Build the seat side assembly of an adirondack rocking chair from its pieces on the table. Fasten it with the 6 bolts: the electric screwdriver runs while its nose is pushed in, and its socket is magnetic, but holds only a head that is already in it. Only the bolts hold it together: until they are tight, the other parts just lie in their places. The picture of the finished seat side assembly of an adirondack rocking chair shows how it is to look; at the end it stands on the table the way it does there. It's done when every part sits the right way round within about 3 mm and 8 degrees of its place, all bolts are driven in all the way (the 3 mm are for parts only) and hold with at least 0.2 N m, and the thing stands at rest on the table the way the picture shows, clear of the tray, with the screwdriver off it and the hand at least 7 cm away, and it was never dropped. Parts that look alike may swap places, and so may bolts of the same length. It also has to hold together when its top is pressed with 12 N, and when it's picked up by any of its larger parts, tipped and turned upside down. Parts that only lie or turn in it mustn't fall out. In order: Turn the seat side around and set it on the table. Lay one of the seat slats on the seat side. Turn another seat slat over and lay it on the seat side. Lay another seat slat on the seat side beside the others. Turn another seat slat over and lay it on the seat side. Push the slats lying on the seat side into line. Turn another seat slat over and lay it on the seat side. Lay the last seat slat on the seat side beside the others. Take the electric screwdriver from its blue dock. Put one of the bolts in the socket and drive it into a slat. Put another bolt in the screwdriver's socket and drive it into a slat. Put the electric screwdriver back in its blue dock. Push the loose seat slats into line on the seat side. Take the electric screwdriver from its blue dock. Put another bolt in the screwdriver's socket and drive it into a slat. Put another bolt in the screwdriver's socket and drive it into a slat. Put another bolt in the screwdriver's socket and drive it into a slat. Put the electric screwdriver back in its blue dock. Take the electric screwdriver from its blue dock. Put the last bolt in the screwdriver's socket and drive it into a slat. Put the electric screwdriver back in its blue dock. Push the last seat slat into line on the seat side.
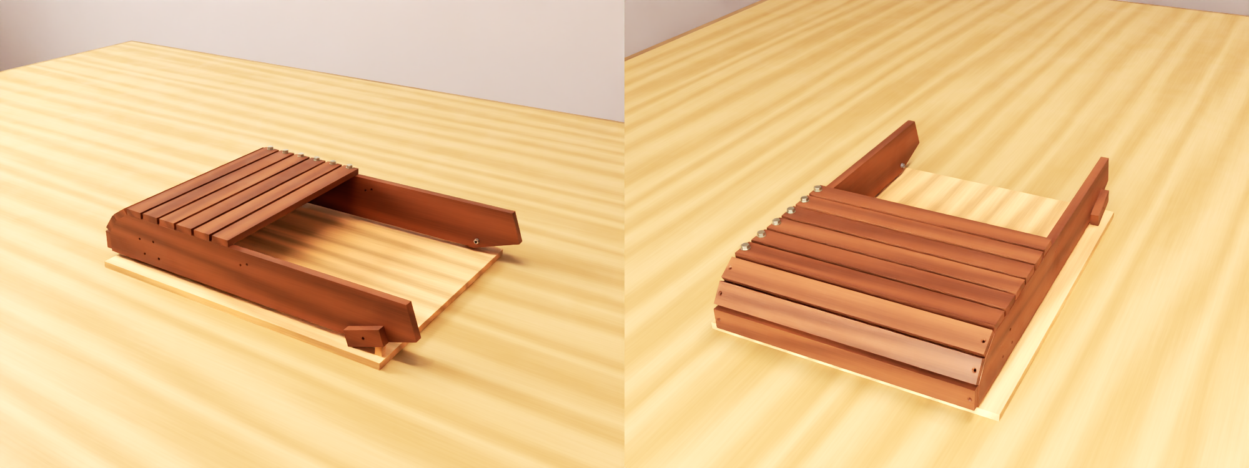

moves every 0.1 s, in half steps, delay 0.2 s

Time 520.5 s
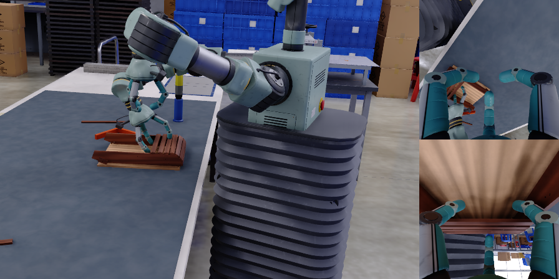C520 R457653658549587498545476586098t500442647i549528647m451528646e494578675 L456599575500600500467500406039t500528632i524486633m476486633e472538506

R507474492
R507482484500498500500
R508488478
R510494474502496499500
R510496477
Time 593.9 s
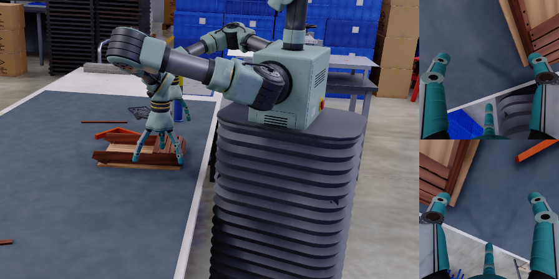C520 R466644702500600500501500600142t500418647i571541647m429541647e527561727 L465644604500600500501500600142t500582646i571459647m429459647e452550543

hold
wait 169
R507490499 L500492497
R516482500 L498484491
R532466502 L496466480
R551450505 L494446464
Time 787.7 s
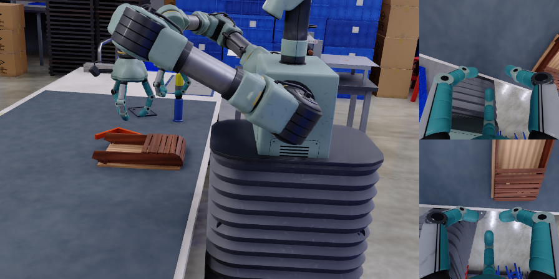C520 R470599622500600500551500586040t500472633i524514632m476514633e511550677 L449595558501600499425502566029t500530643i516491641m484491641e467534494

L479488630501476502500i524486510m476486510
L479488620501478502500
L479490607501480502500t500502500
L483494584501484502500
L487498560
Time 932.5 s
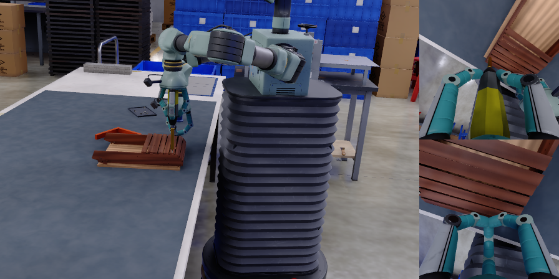C520 R476648664500599490526510596000t500494632i505503632m494503631e469591740 L474617629502600498414503550027t500522646i519490646m481490646e514550574

L504488505
hold
hold
L503494503
hold
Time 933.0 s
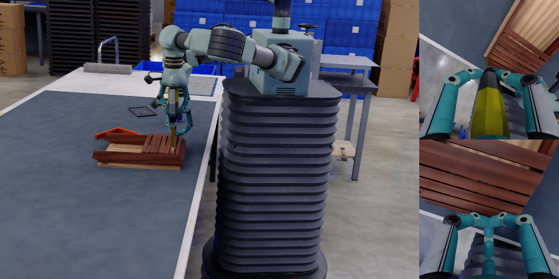C520 R476648664500599490526510596000t500494632i505503632m494503631e469591740 L475615630502600498414503550027t500522646i519490646m481490646e514550574

hold
hold
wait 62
L501498502
L501500502
L501504502
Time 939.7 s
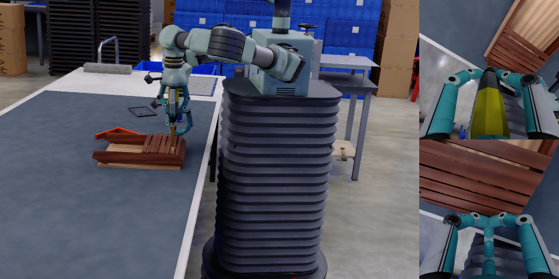C520 R476648664500599490526510596000t500494632i505503632m494503631e469591740 L475615630502600498414503550027t500522646i519490646m481490646e514550574

L502506499
L502506499
L502504499
hold
L503498503
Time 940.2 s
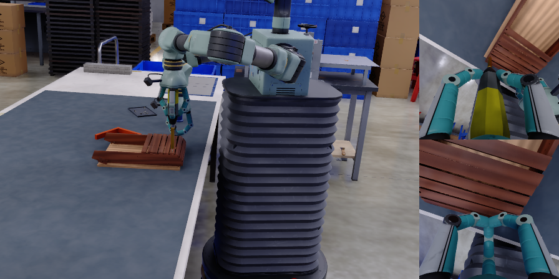C520 R476648664500599490526510596000t500494632i505503632m494503631e469591740 L474617629502600498414503550027t500522646i519490646m481490646e514551574

L501498504
L501498502
L501498502
L503500500
L503494503
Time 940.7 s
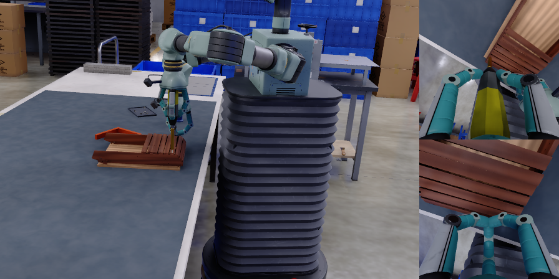C520 R476648664500599490526510596000t500494632i505503632m494503631e469591740 L474618629502600498414503550027t500522646i519490646m481490646e514551574

hold
L503494503
Li470521476
hold
hold
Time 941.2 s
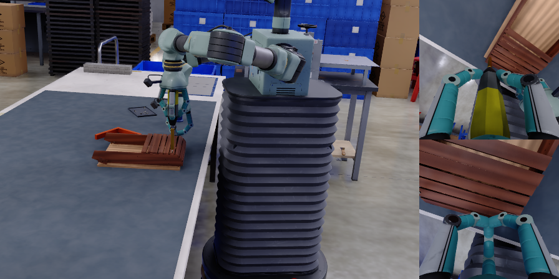C520 R476648664500599490526510596000t500494632i505503632m494503631e469591740 L474618629502600498414503550027t500522646i519490646m481490646e514551574

hold
L503496500
L503498500
hold
Lt500471483
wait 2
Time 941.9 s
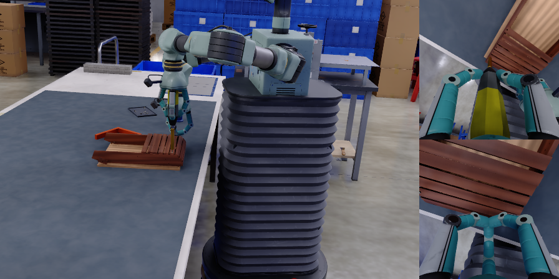C520 R476648664500599490526510596000t500494632i505503632m494503631e469591740 L474618629502600498414503550027t500522646i519490645m481490646e514551573

hold
hold
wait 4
L503494503
L504492505
L505486506
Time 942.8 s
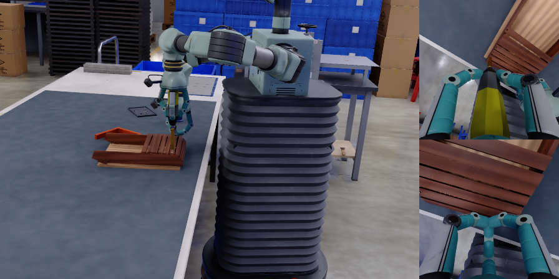C520 R476648664500599490526510596000t500494632i505503632m494503631e469591740 L474618629502600498414503550027t500522646i519490645m481490646e514551573

L505482506
L505480506
L505484506
L504488505
hold
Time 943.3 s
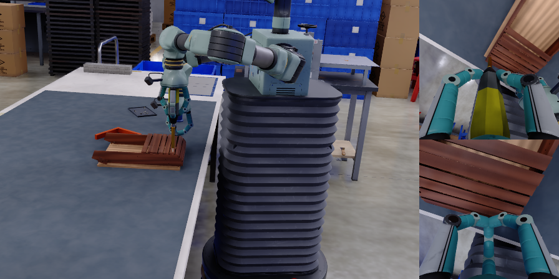C520 R476648664500599490526510596000t500494632i505503632m494503631e469591740 L475616629502600498414503550027t500522646i519490646m481490646e514550574

hold
hold
hold
hold
hold
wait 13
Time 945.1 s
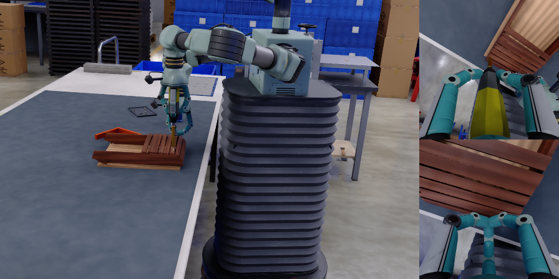C520 R476648664500599490526510596000t500494632i505503632m494503631e469591740 L475615629502600498414503550027t500522646i519490646m481490646e514550574

hold
hold
hold
hold
hold
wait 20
